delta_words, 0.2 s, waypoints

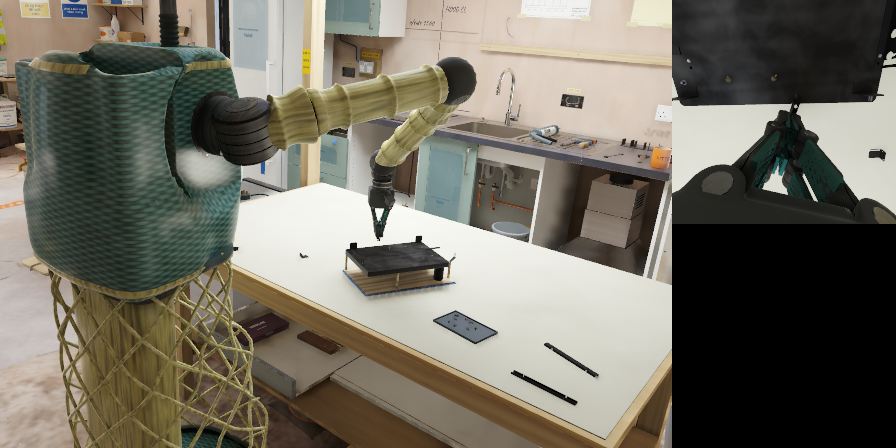R 170 680 1850, 0 100 0, -100 0 -6, 0. Base. Camera 800, 1 34 94, 100 -4 0

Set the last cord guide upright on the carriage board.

R right 46 up 9 near 18 ccw 5 close 1 B500500500
